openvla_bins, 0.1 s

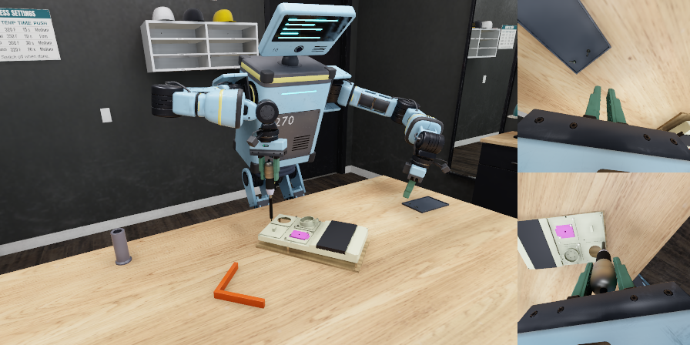R 36 12 994, 5 95 31, -93 -6 35, 34. L 560 81 1156, -19 90 40, -47 27 -84, 12. Base. Camera 1294, -5 -95 -31

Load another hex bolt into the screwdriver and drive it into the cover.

128 129 128 128 128 128 0 141 131 132 123 134 118 28 128 128 128
